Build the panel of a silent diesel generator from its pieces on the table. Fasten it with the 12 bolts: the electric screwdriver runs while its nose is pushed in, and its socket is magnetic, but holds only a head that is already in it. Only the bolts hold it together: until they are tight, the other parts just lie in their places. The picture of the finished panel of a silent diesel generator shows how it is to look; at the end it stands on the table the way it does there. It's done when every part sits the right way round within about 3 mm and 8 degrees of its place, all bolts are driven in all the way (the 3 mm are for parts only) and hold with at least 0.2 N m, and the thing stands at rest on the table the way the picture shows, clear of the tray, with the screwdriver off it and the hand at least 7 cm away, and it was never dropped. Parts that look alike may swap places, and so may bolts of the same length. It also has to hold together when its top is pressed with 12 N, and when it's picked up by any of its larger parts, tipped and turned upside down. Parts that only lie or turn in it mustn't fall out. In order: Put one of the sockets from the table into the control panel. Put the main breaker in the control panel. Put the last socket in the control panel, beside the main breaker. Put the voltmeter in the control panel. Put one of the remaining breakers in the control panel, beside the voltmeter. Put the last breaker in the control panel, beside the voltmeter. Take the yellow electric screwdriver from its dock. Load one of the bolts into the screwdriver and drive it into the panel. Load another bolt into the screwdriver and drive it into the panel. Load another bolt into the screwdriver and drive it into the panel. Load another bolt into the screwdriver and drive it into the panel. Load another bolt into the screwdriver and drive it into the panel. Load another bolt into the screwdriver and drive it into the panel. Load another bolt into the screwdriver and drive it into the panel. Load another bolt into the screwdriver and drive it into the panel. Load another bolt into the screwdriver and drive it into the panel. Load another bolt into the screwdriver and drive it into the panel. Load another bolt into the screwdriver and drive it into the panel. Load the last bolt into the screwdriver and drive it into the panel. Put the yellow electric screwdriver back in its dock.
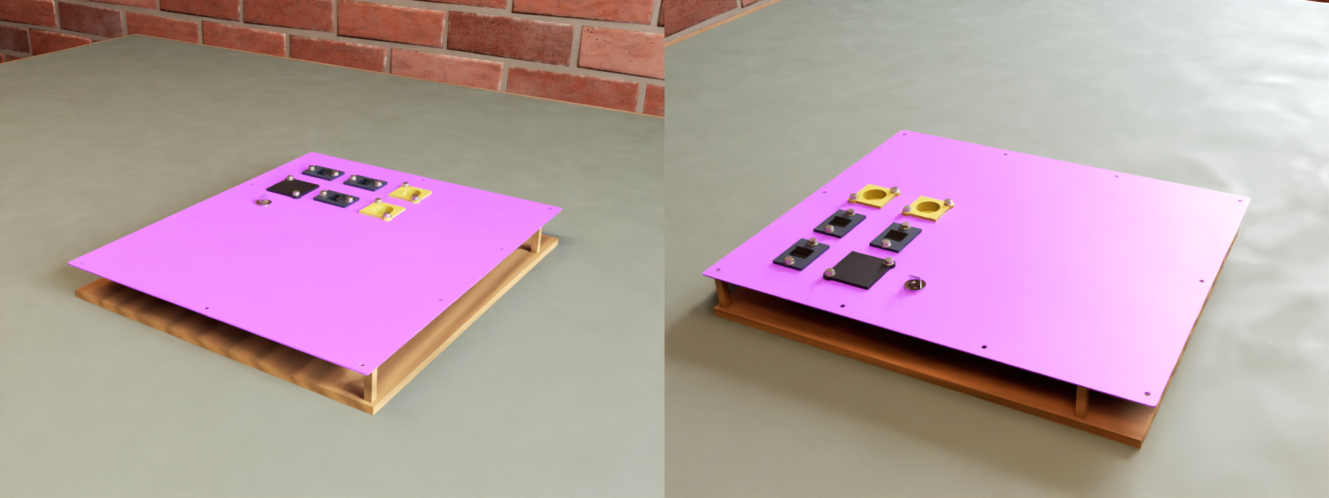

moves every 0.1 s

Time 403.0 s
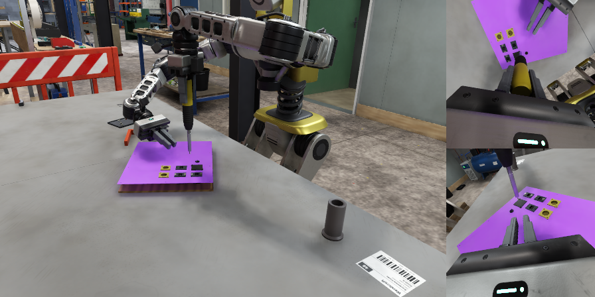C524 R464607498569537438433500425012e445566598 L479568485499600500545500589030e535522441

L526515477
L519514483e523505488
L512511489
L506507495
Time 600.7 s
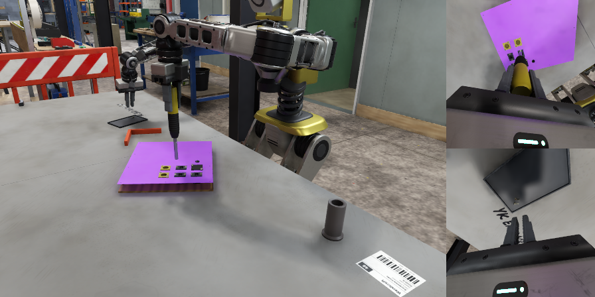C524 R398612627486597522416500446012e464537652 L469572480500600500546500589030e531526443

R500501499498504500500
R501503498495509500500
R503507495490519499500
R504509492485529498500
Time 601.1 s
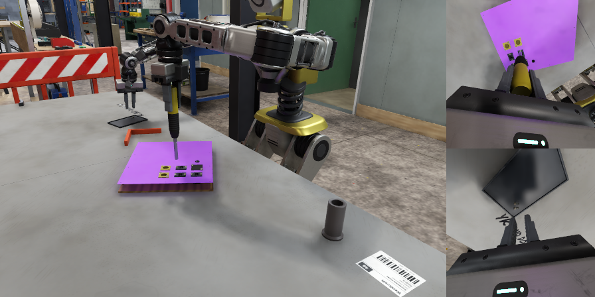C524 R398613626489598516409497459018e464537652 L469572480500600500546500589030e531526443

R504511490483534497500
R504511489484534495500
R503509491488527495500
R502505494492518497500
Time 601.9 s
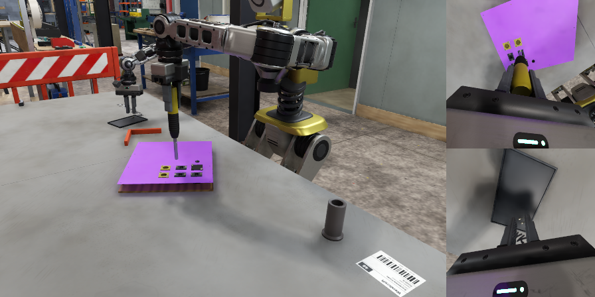C524 R400618621499600494401500514018e463538651 L469572480500600500546500589030e531526443

hold
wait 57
R500501500500499500500
R500503500
R500505501500498500500
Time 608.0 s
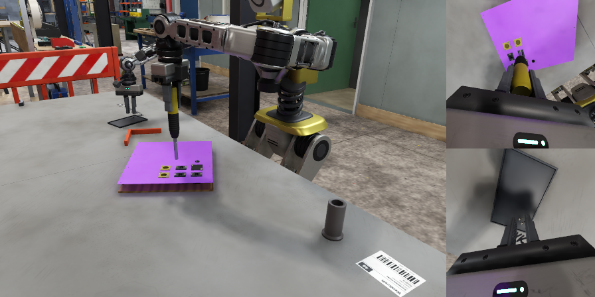C524 R400619621499600494401500513018e463538651 L469572480500600500546500589030e531526443

R501508501500496500500
R501511501500495500500
R500511501
R500509500500498500500e496498496
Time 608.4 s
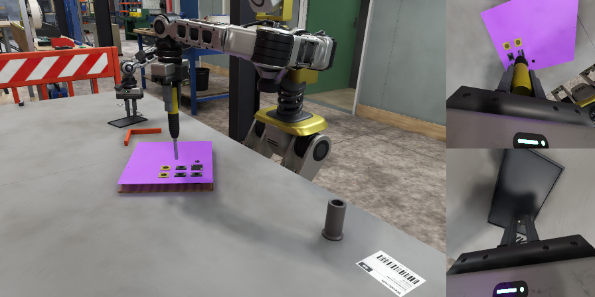C524 R400623622500600494400500508018e462539650 L469572480500600500546500589030e531526443

R500505500
R500502500
hold
R500500500499500500491
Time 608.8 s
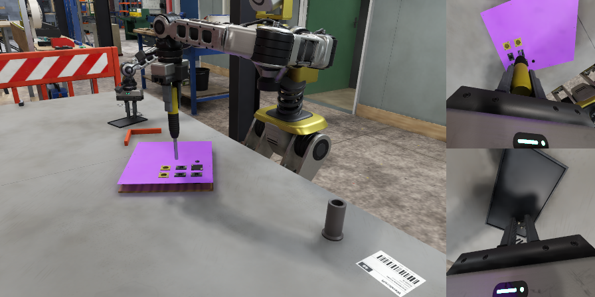C524 R400624622500600494400500506018e461538649 L469572480500600500546500589030e531526443

R500500500
R500500500500500500500
hold
R500500500
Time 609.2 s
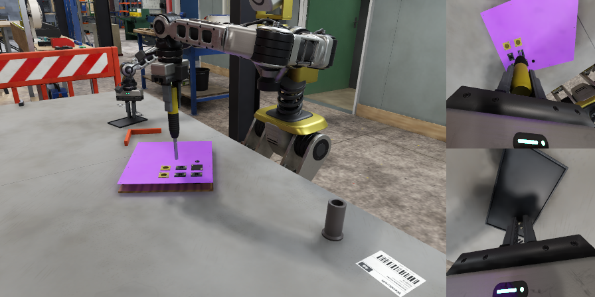C524 R400624622500600493400500506012e461538650 L469572480500600500546500589030e531526443

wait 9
R500499500
R500498499
R499496496
R497495492
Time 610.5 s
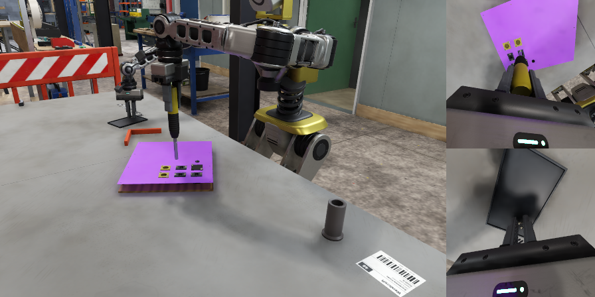C524 R400624621500600493400500506012e461538649 L469572480500600500546500589030e531526443

R495496488
R493499486
R494502487
R496504491
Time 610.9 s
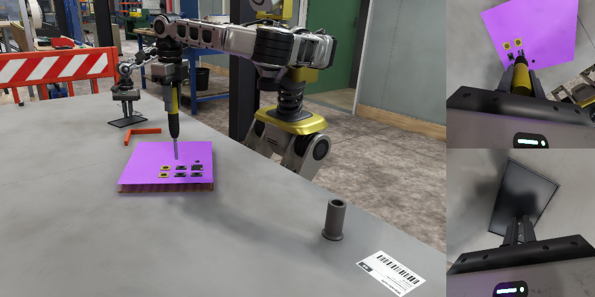C524 R398623616500600493400500506012e458538646 L469572480500600500546500589030e531526443

R498504496
R500503498
hold
R500501500500500500506
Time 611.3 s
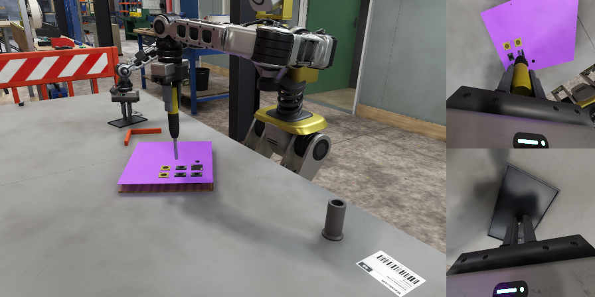C524 R397624615500600493400500506012e457539645 L469572480500600500546500589030e531526443

hold
R500500500
hold
R500499500
R500497500
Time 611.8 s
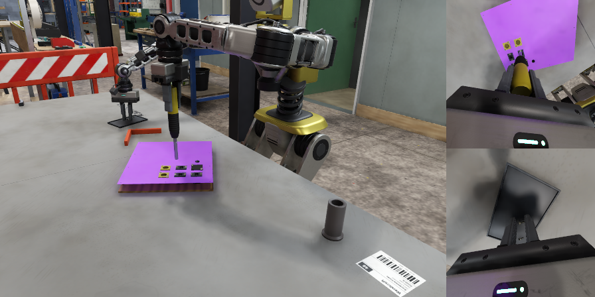C524 R397624615500600493400500506018e457539645 L469572480500600500546500589030e531526443

R500495500
R500491500
R500488500
R500489500
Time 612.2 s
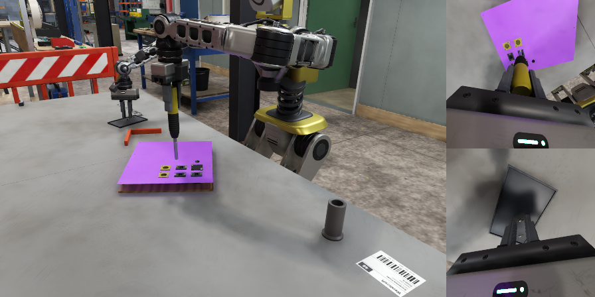C524 R397621614500600493400500506018e458538646 L469572480500600500546500589030e531526443

R500492501
R500496500
R500498500
hold
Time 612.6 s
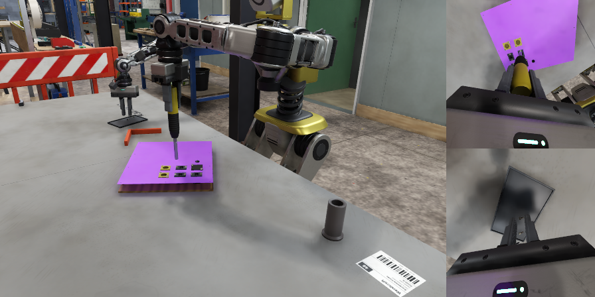C524 R397619615500600493400500506018e458537647 L469572480500600500546500589030e531526443

hold
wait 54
R500500500500500500492
R500500500500497501500
R499499500500492501500
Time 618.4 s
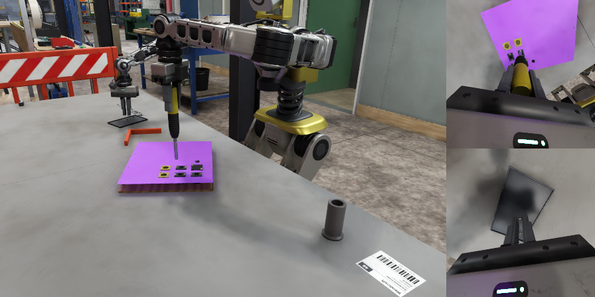C524 R397619615500600493400500505009e458537647 L469572480500600500546500589030e531526443

R499498501501484502500
R498497501502476504500
R498496501503468505500
R498495501503461506500
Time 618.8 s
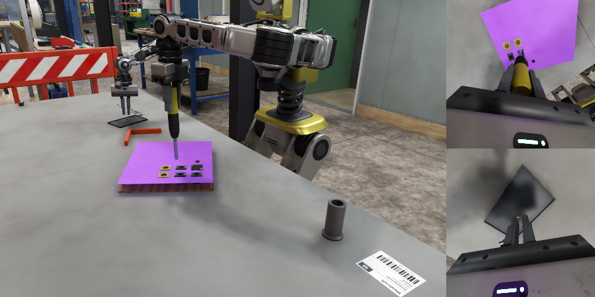C524 R396617615496600495404495472009e459537648 L469572480500600500546500589030e531526443

R498495501504458506500
R498495502505458506500
R498495501506458505500
R498495502507458505500
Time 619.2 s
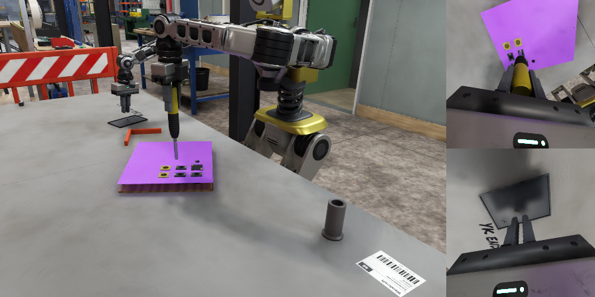C524 R396616615491600498433492426009e461537649 L469572480500600500546500589030e531526443

R498497502507461504500
R498501501506465503500
R499506500505473503500
R499510500503482502500
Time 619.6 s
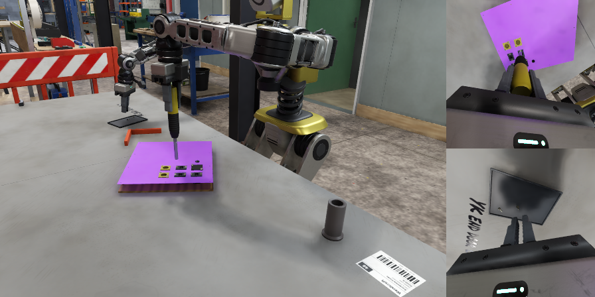C524 R395616616485599501485499401009e461537650 L469572480500600500546500589030e531526443

R500511501502491501500
R500510500e497498497
R500506500
hold
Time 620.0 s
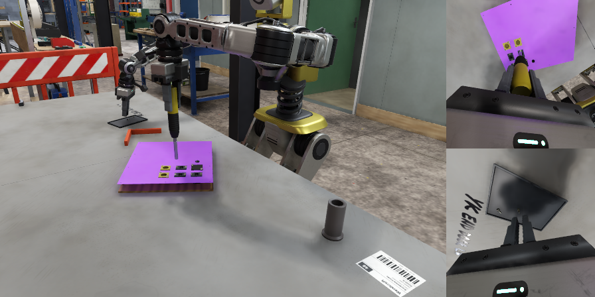C524 R394619616484599501494500400009e460537649 L469572480500600500546500589030e531525443

hold
hold
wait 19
R500501500
R500503501500501500500
